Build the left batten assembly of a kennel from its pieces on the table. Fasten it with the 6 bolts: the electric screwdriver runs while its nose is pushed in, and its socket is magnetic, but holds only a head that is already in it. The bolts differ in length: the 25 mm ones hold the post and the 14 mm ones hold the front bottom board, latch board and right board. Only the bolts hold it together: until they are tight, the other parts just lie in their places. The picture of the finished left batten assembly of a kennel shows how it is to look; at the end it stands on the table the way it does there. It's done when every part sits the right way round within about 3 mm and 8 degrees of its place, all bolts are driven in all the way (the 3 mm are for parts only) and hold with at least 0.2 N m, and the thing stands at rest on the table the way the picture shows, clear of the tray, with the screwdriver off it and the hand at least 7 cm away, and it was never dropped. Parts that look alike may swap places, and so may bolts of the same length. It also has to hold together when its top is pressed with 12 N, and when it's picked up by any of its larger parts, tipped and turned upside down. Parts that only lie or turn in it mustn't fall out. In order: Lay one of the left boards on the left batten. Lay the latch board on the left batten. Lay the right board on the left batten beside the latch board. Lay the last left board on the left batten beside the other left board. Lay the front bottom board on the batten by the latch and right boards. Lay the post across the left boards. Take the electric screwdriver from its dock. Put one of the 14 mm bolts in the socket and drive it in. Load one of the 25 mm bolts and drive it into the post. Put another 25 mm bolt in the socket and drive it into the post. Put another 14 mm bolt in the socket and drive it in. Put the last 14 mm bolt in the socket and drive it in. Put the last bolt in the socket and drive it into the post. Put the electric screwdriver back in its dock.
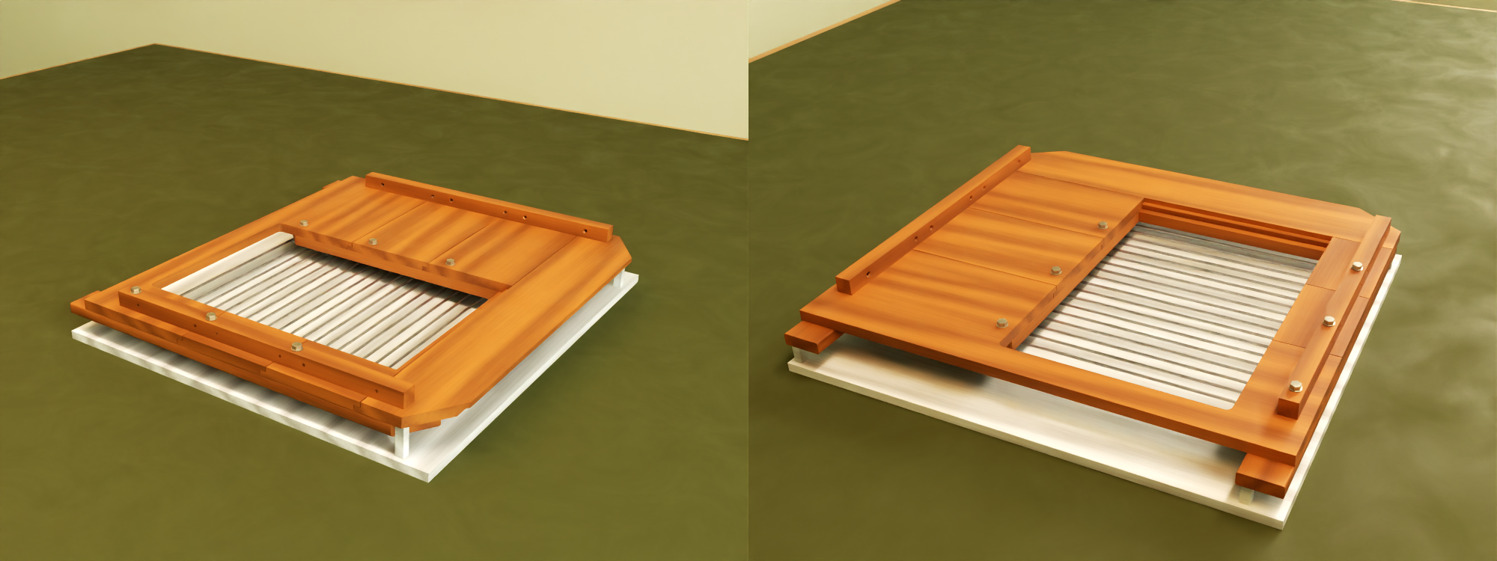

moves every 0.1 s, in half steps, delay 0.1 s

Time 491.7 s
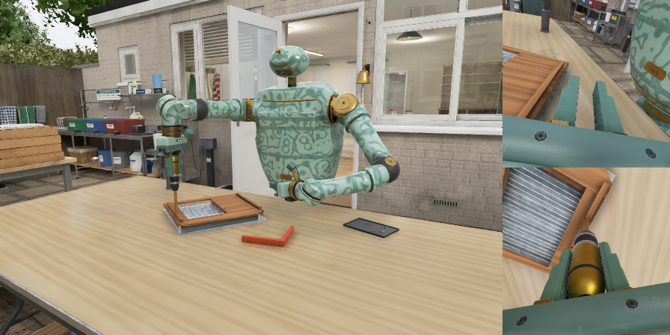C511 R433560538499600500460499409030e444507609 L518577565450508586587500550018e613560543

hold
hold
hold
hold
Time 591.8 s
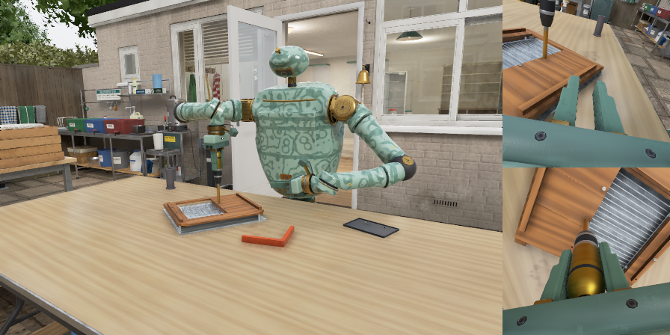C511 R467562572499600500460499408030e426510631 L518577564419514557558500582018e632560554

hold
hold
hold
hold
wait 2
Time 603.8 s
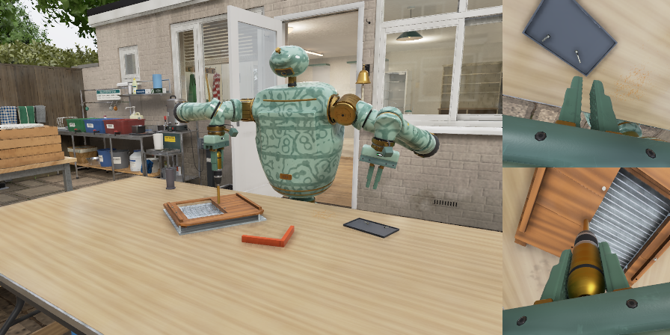C511 R467562572499600500460500408030e426510631 L599574526486598511413482547008e657544567

L537544479484560489500e498524522
R499508502 L537546481486558490500e495528524
L531550486490550491500
L522554488491540493500
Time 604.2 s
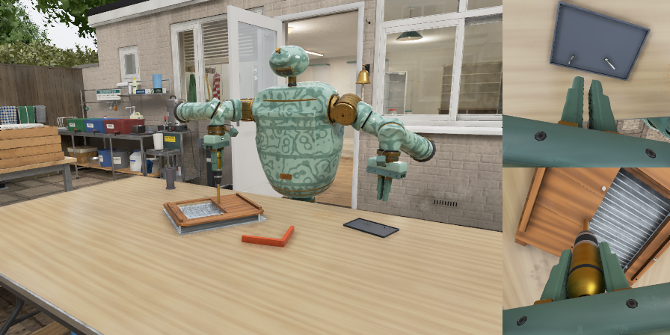C511 R467562572499600500460499408030e426510631 L608585522496600504443495582008e655550572

R500510500 L513552491493526494500
L507548496497514497500
R499508502 L502536499499506498500
L501524498
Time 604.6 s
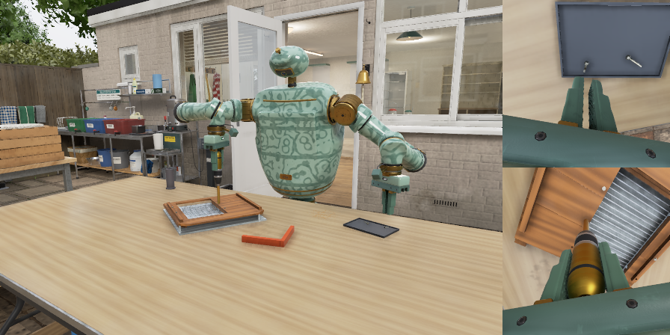C511 R467562572499600500460499408030e426510631 L610594520499600502454498589008e650560577

L498510499
hold
L500500500
hold
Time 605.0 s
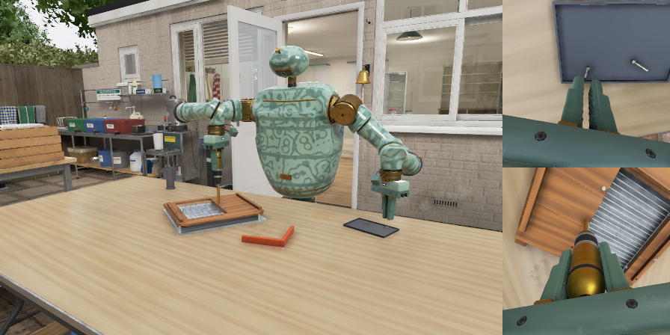C511 R467562572499600500460499408030e426510631 L610596520500600501455499589008e649562577

R500510500
hold
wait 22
L496506499
L493516494499500502504
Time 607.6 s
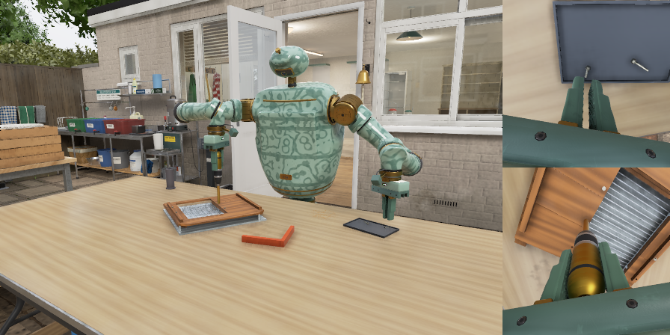C511 R467562572499600500460499408030e426510631 L610596520500600501455499589008e648562577

L490526493
L487532494
L488526497e473528509
L494516498
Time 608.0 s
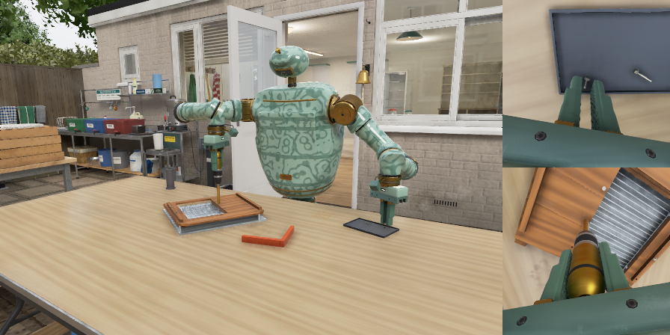C511 R467562572499600500460500408030e426510631 L608602519499600501455498589012e643568579

R499508502 L500508500
hold
hold
L500500500500500500495
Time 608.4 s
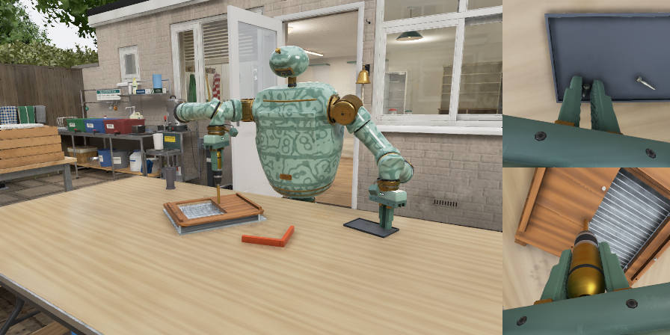C511 R467562572499600500460499408030e426510631 L607603519499600501455499589012e642569579

hold
hold
L498498499500500500497
hold
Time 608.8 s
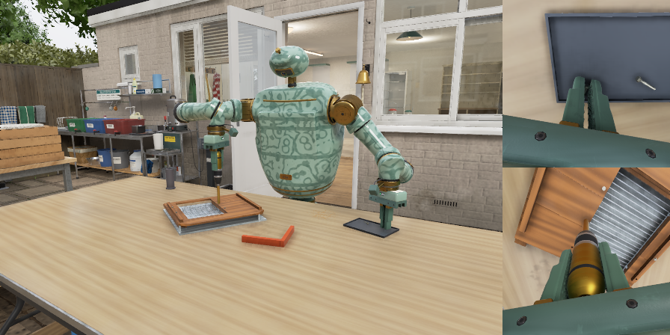C511 R467562572499600500460499408030e426510631 L607603519499600501455499589006e642569579

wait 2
L499500498
L495500495
L493500490
L493500488
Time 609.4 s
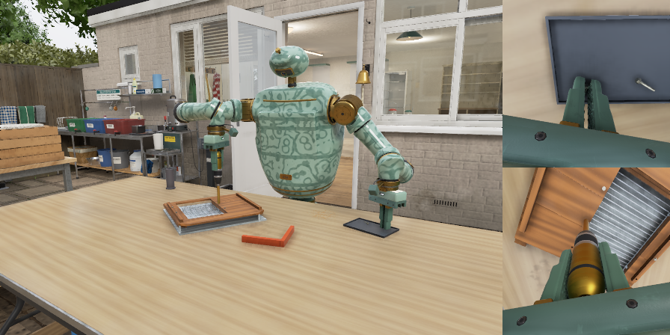C511 R467562572499600500460499408030e426510631 L607603518499600501455499589006e641569578

L495500490
hold
hold
L500500500500500500506
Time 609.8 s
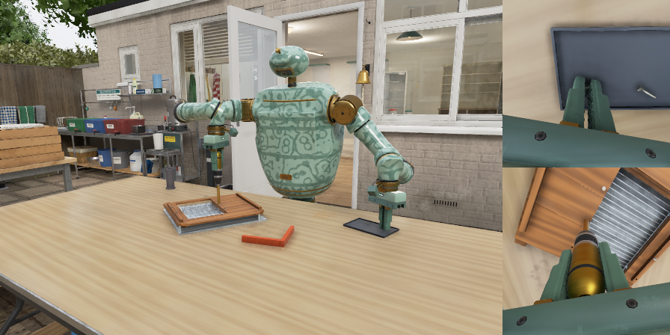C511 R467562572499600500460499408030e426510631 L606604516499600501455499589006e641569576

hold
hold
L499494502
L501488502
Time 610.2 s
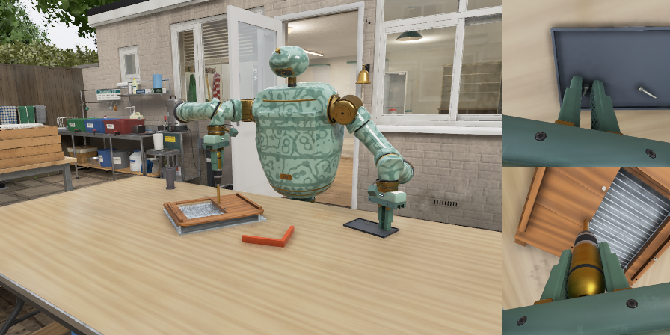C511 R467562572499600500460499408030e426510631 L606604516499600501455498589012e641568576

L507478504
L513468506
L514468508
L509478505
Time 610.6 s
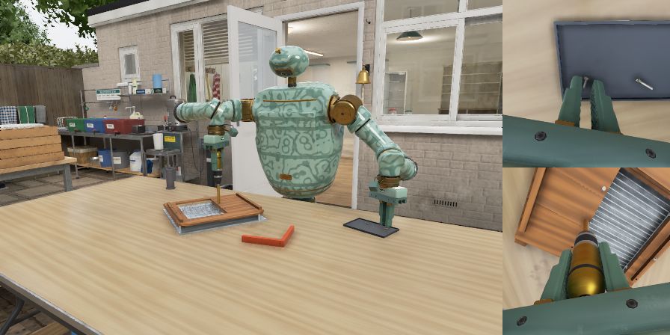C511 R467562572499600500460499408030e426510631 L608598517499600501455499589012e646563576

L505490504
hold
hold
hold
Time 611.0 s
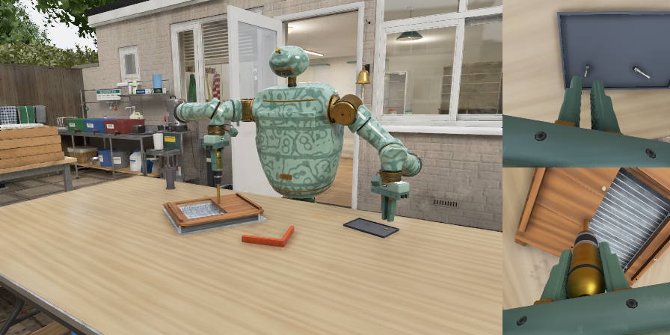C511 R467562572499600500460499408030e426510631 L609596518499600501455498589012e647562576

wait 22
L500502500
L500512500
L498522499500498500500
L498530499499496498500e491514510
L500530500
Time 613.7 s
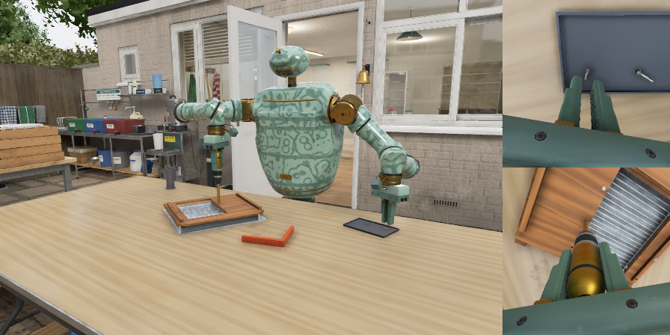C511 R467562572499600500460499408030e426510631 L608601518499600501453499588012e646565577

L502522501
L502512499
hold
hold
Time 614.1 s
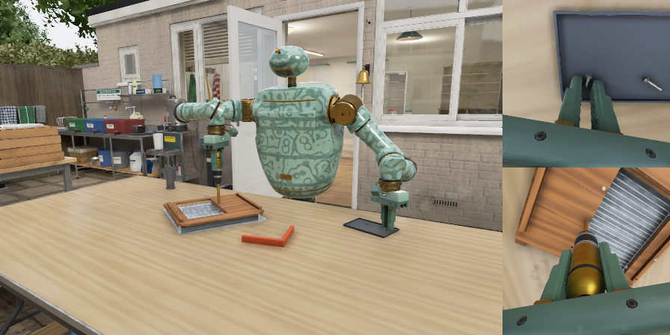C511 R467562572499600499460499408030e426510631 L609604518500600501453499588012e644567578

R500510500 L500502500500500500488
hold
hold
hold
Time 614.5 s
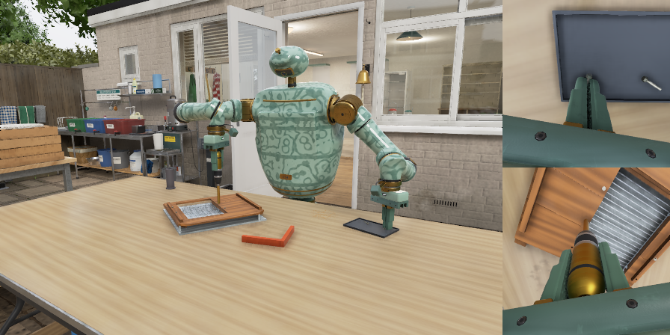C511 R467562572499600500460499408030e426510631 L609604518500600501453499588001e644567579

hold
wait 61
L500500500
R500506500 L500494500
R500500500 L498484499
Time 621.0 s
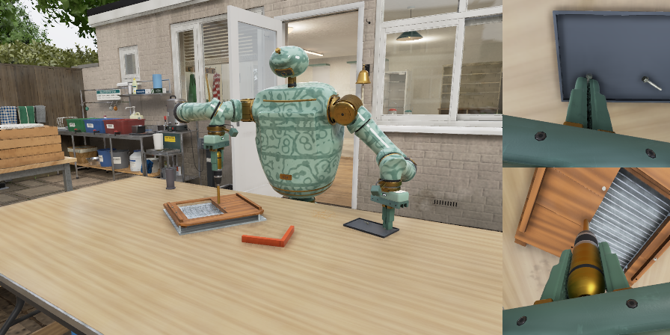C511 R467562572499600500460499408030e426510631 L609604518500600501453499588001e644566578

R500488500 L498466499500498500500
R502474501 L498454499502496501500
R511462499 L493448502503488503500
R525454499 L485450508505476505500
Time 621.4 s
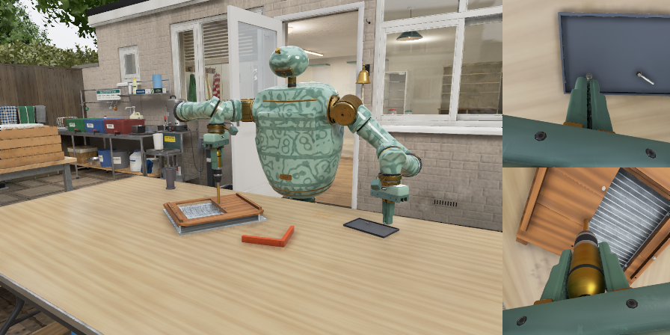C511 R467559571499600500460500408030e426507631 L608596517500600501451499587001e650558573

R538458496 L475464514508464509500e519460478
R548460493 L470478516512452510500
R557466491 L465488519514444510500
R561470490 L464494523516440511500
